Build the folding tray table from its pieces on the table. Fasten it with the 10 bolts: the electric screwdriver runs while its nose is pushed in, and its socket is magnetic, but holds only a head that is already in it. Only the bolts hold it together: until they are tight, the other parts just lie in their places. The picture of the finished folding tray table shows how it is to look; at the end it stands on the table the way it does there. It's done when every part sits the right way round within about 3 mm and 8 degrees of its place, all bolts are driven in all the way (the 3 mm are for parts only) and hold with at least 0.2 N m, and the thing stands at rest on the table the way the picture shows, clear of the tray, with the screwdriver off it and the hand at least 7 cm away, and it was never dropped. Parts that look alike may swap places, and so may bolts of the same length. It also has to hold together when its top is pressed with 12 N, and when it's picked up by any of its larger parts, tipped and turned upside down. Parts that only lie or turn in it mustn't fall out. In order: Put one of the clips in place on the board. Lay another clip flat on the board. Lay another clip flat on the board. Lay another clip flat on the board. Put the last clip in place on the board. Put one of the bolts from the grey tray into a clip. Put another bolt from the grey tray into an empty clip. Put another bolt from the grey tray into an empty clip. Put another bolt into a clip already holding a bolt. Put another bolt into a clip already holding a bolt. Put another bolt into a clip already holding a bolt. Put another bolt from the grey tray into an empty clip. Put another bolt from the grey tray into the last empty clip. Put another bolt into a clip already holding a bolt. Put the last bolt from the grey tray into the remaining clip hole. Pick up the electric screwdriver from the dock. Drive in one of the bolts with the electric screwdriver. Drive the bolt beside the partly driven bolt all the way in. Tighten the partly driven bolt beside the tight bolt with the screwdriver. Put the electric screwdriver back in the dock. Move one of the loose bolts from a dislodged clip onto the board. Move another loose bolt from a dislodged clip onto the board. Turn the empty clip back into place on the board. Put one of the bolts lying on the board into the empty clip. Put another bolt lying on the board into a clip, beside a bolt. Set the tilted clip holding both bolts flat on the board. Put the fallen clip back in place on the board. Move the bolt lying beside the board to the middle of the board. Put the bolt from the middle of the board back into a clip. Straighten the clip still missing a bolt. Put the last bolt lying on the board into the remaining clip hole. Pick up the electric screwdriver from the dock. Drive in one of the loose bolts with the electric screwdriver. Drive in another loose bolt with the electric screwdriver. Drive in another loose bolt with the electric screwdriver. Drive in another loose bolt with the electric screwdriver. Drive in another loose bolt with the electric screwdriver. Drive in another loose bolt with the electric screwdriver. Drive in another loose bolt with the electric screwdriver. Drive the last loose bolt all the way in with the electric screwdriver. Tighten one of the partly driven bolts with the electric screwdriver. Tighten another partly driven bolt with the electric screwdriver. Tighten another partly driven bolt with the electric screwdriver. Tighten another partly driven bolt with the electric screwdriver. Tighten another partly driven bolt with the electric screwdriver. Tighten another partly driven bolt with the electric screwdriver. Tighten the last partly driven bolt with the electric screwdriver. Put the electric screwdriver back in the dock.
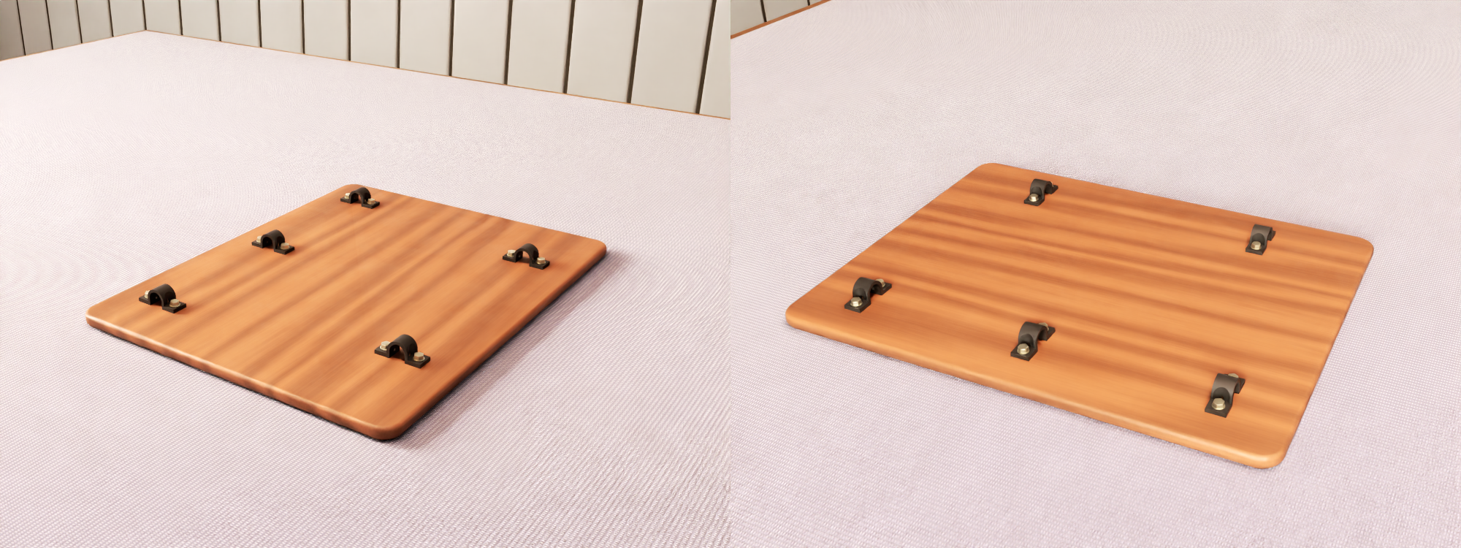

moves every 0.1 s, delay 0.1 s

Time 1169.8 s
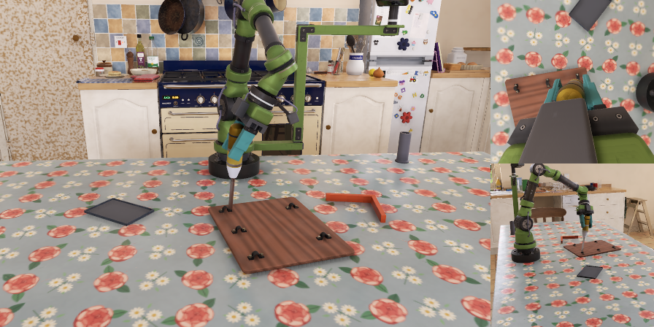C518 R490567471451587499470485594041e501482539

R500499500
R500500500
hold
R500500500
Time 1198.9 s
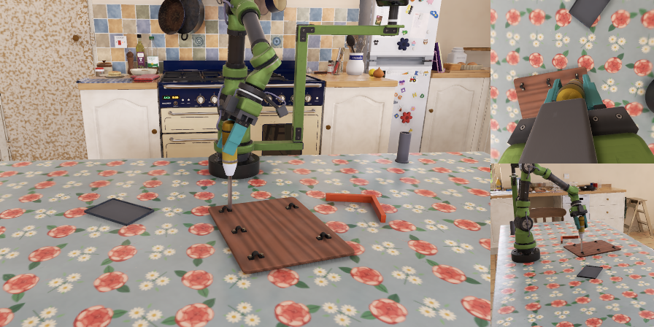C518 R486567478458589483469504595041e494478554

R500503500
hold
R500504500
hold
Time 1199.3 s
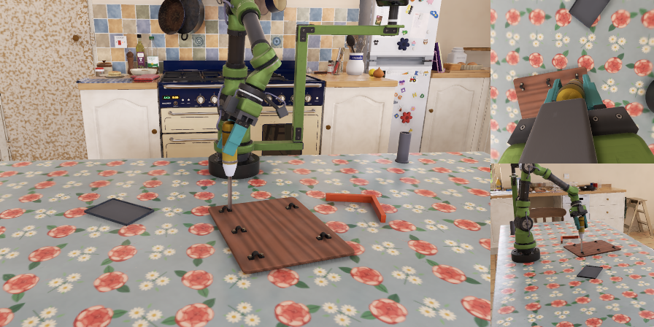C518 R486568478458589483469504595041e494478553

hold
hold
R500503500
hold
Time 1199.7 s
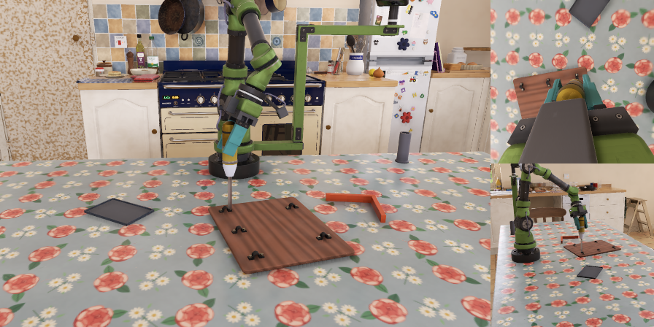C518 R486568478458589483469504595041e494478553

hold
R500503500
hold
hold
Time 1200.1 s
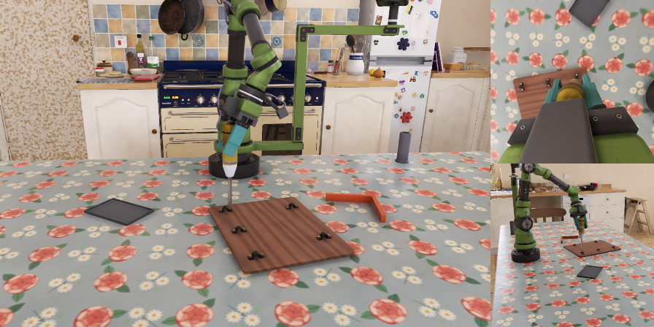C518 R486568478458589483469503595041e494478553

R500503500
hold
R500504500
hold
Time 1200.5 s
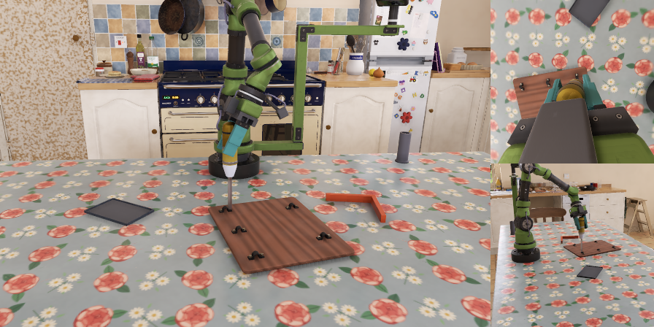C518 R486568478458589483469503595041e494478553

hold
hold
hold
hold
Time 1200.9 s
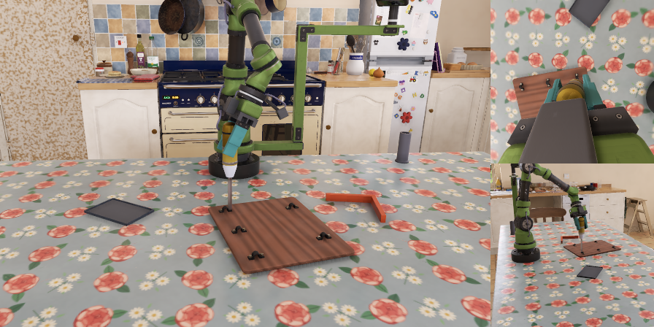C518 R486568478458589483469503595041e494478553

R499504500
hold
hold
hold
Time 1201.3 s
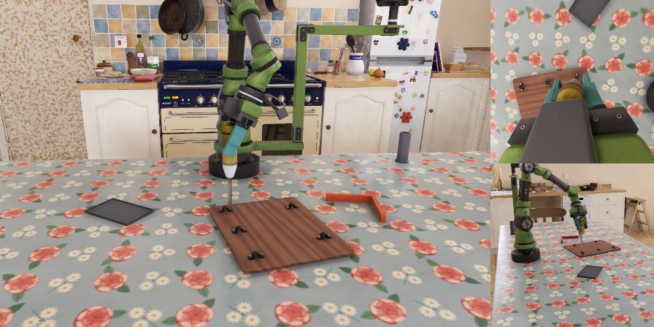C518 R486568478459589483469504595041e494478553

hold
R500504500
hold
hold
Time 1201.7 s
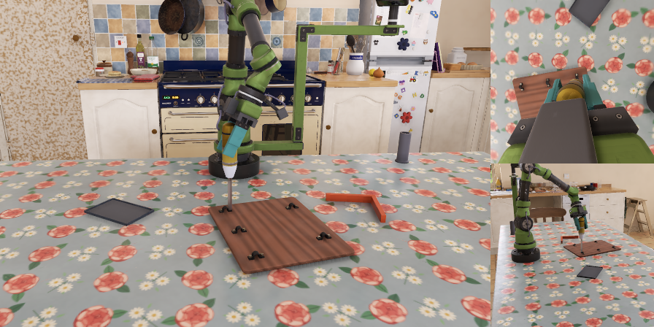C518 R486568478458589483469503595041e494478553

hold
hold
hold
hold
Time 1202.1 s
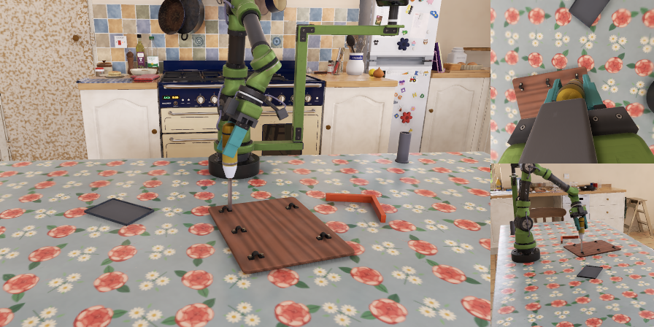C518 R486569478458589483469503595041e494478553

hold
hold
hold
hold
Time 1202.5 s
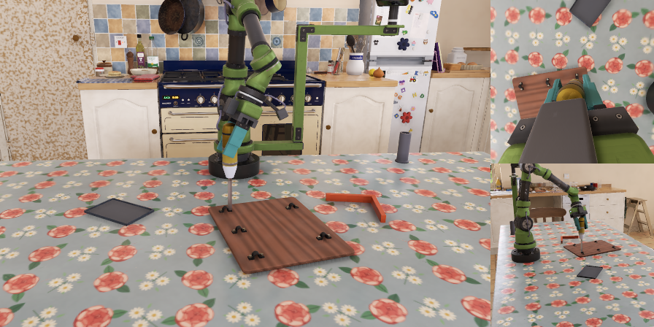C518 R486569478458589483468503595041e494478553

hold
hold
hold
hold
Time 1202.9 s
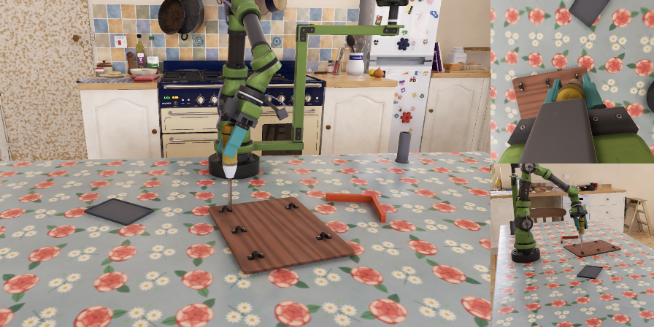C518 R486569478458589483469503595041e494478553

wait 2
R500502500
R500500500
R500499500
R500499500
R500499500
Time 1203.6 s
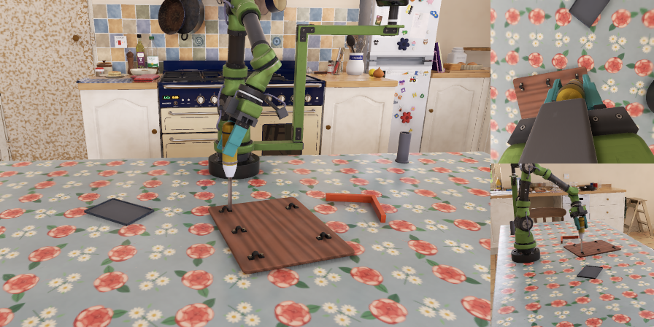C518 R486568478458589483469504595041e494478553

hold
hold
hold
hold
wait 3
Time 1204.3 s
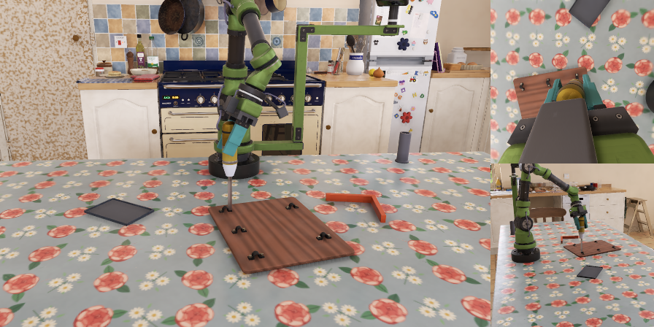C518 R486568478458589483469504595041e494478553

hold
hold
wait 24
R500501499501500500500
R501500496502500500500
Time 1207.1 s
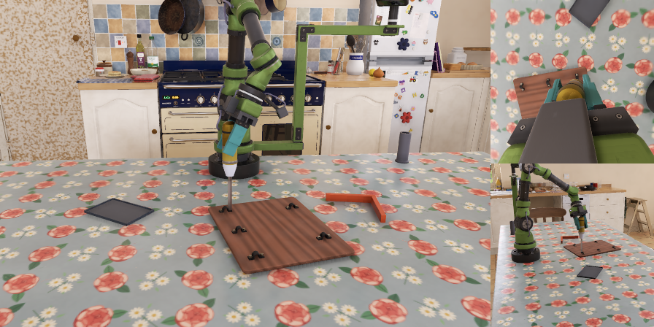C518 R486568478458589483469504595041e494478553

R502500494504501501500
R503501491506501502500
R504501489508500503500
R504502488508500503500
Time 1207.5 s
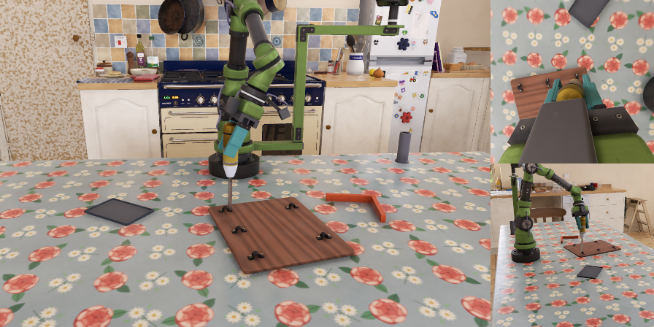C518 R487568475456589491470495595041e498480545

R504502488508500503500
R504502488508500502500
R504503488508500502500
R504503488508499503500
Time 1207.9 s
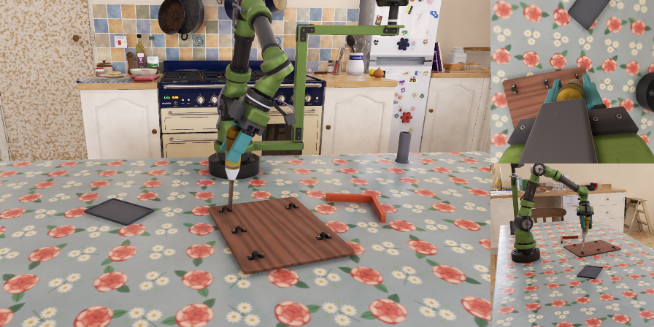C518 R489568470452588503471481594041e502484535

R504503488508499503500
R503503489507500502500
R503503490507500502500
R503503491506500502500
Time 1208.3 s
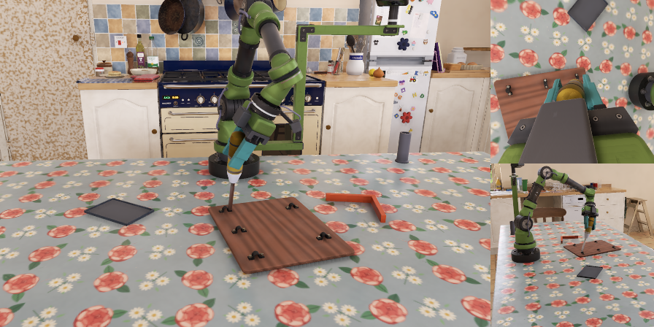C518 R490570465449585514471468590041e507489526

R502502493504500501500
R501500497
R500497499
R500495499499500500500
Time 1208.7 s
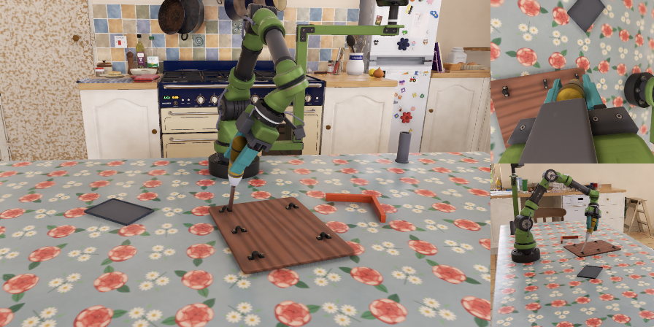C518 R491571463448583519472462588041e508491523

R500491501499500500500
R498486505496500499500
R494482509491500497500
R490483512486500495500
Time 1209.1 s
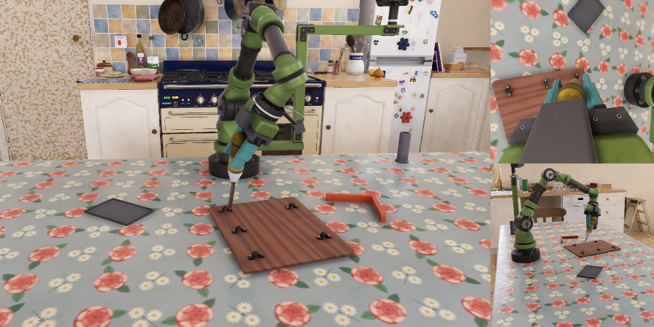C518 R490566464449585514471467590041e505487529

R487488514484500494500
R484494514483500494500
R484499513484500495500
R488502510488500496500
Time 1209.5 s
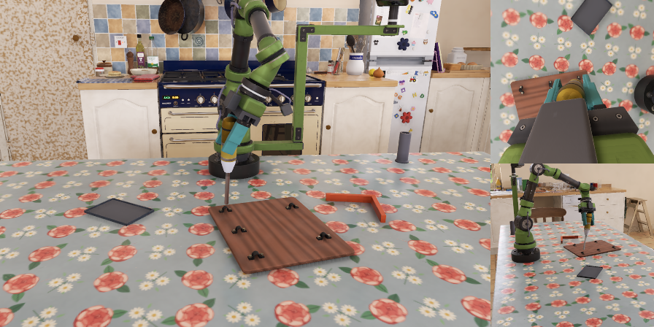C518 R484563470456589493469493595041e496479546

R493502507492500497500
hold
R499499501
R500499500500500500500
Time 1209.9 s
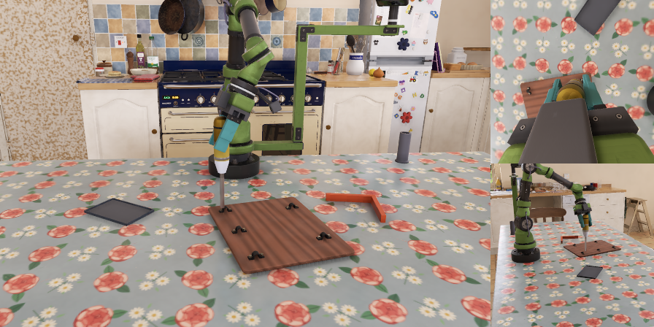C518 R481564473459590484469503595041e494478551

hold
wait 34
R500499501
R499500504
R498501507
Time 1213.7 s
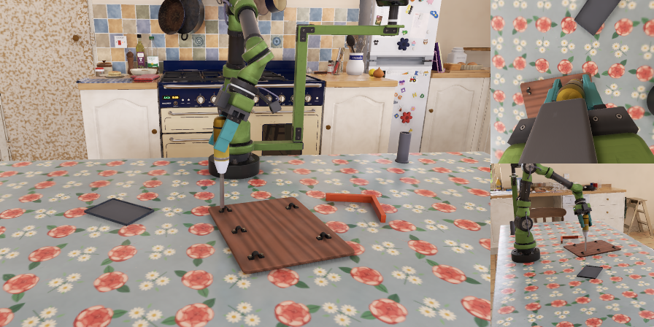C518 R481564473459590484469503595041e494478551

R498502508
R498503507
R499504505
R500505503
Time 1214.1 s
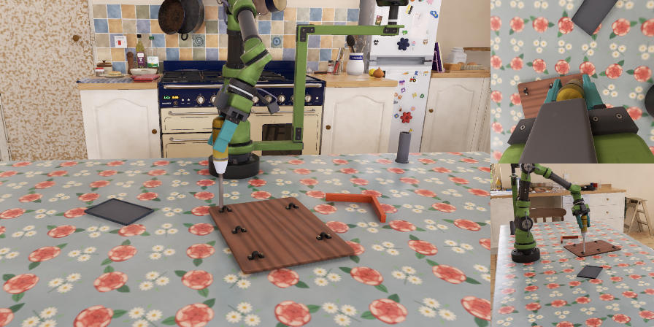C518 R481565476459590483469504595041e493478553

R500504501
R500503500
R500502500
R500503500
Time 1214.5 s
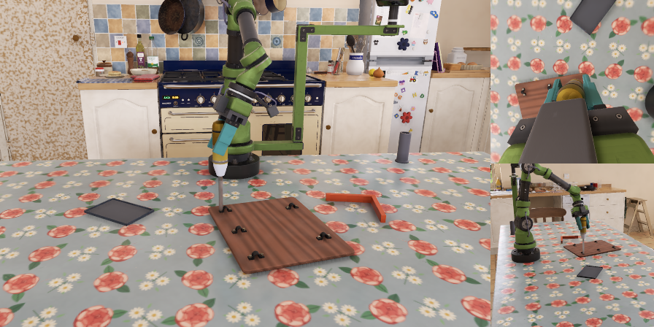C518 R480567476459590484469503595041e493478553

R500504500
R500504500
R500504500
R500504500
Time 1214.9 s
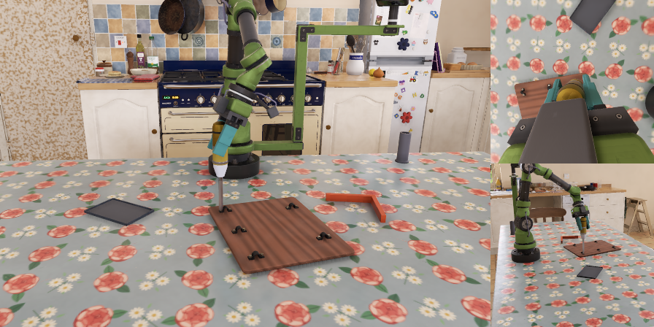C518 R480567476459590484469503595041e493478553

R500504501
hold
R500503500
hold
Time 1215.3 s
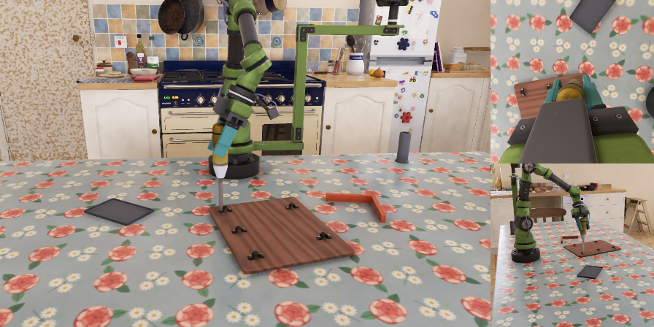C518 R481568476459590484469503595041e493478552

hold
R500503501
hold
hold
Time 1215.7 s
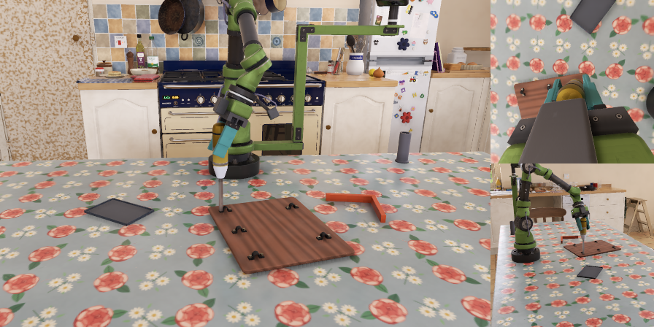C518 R481568476459590483469503595041e493478552

R500504500
hold
hold
hold
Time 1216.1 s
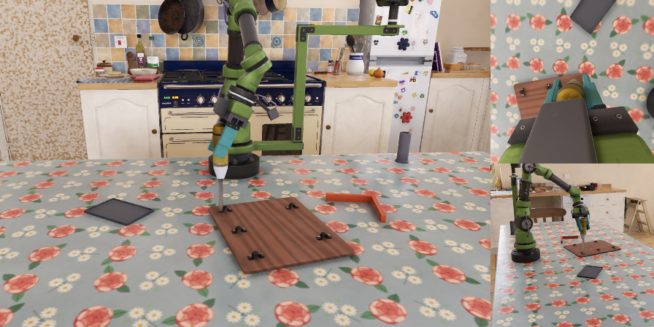C518 R481568476459590484469503595041e493478552

hold
hold
hold
R499503501
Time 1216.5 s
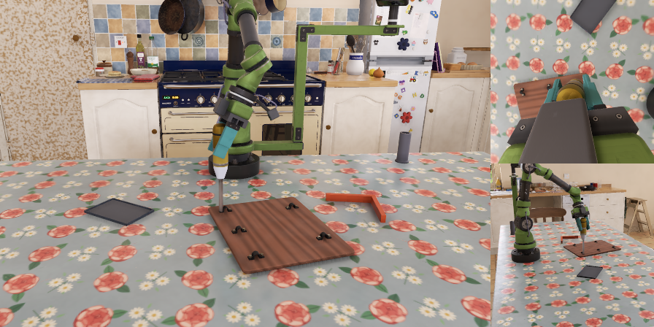C518 R481568476459589483468503595041e493478552

hold
hold
hold
hold
hold
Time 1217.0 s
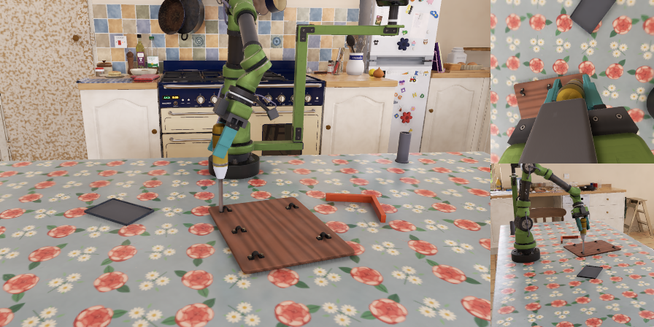C518 R481568476459590483469503595041e493478552

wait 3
R500501501
R500499501
R500499501
R500499500
hold
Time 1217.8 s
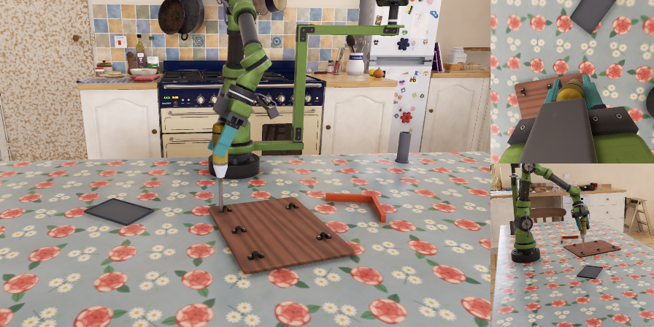C518 R481568476459590483469504595041e493478553

hold
hold
hold
hold
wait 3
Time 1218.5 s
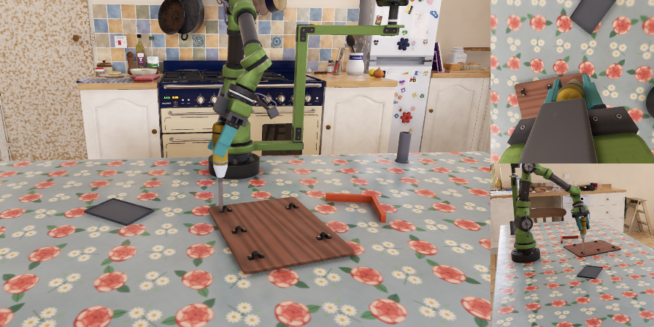C518 R481568476459590483469504595041e493478553

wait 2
R501500498502500500500
R501500496504500501500
R503500492506500502500
R504500490508500503500
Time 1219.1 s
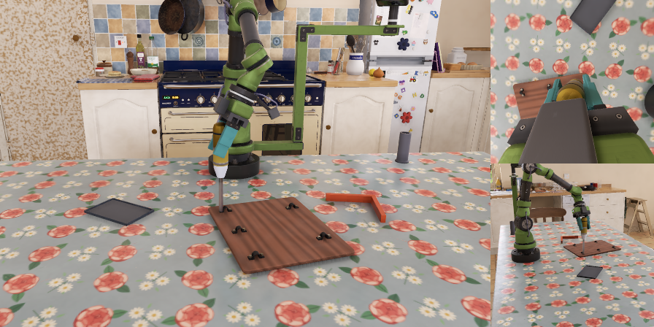C518 R481568474457590488469498595041e495479549

R504501488509500503500
R504501488508500503500
R504502488508500503500
R504502488508500503500
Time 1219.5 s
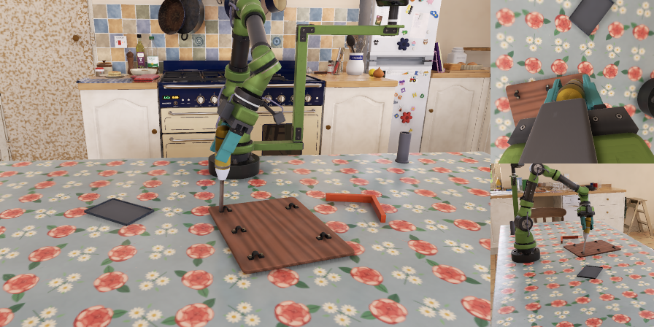C518 R483568469453588500470484594041e500482538

R504502488508500503500
R504503488508500503500
R503503489508500502500
R503503490507500502500
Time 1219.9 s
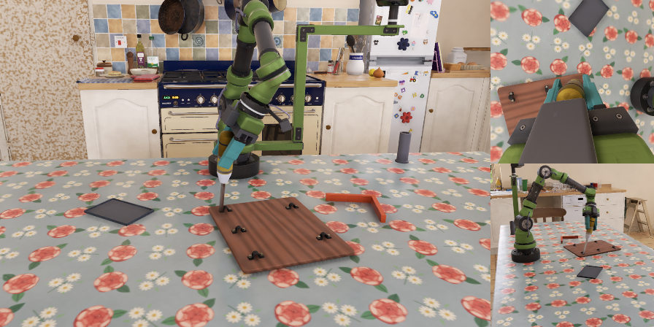C518 R484570464450586512471470591041e504488527

R503503491506500502500
R503502492505499502500
hold
R500498498
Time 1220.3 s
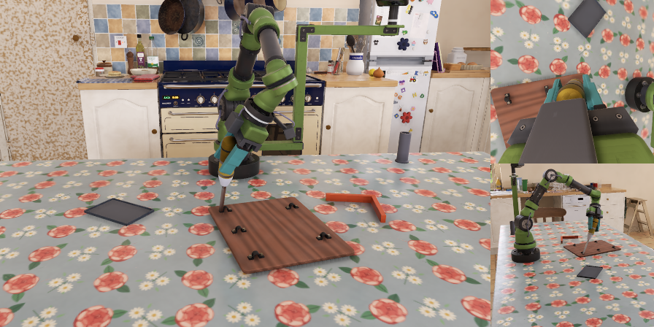C518 R485571462448583519472462588041e506492521

R500495499
R500493500
R499488503497500499500
R498483505493500498500
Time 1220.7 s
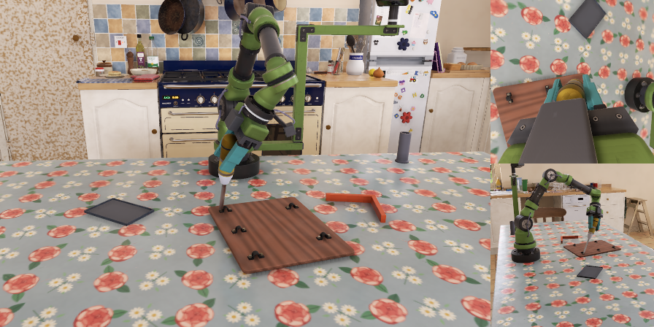C518 R485568462448584517471465589041e506490524

R501483498489500496500
R505486489485500495500
R507492482483501494500
R508496479483500494500
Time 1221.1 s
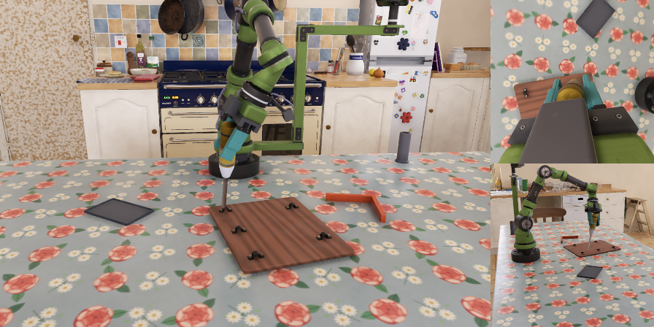C518 R486563458454589498470486594041e502485531

R506501483486500495500
R504503489489500496500
R501502495494500498500
hold
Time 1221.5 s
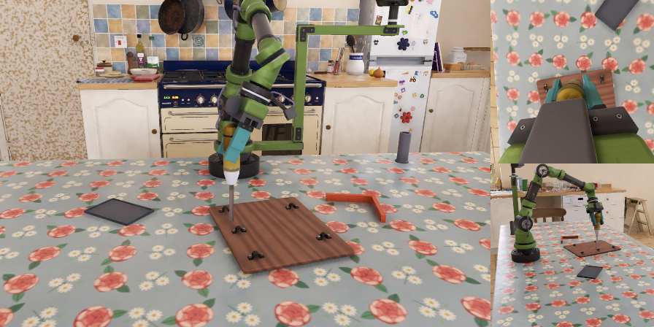C518 R488564453459590484470503595041e501484534

hold
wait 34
R501499500
R502500498
R503501494
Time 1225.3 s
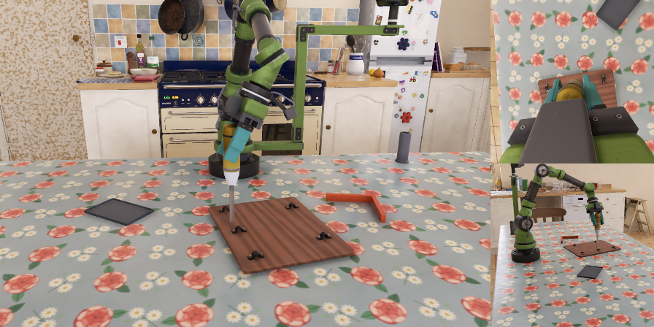C518 R488564453459590484470503595041e501484534

R503501492
R503502492
R502504494
R502505496
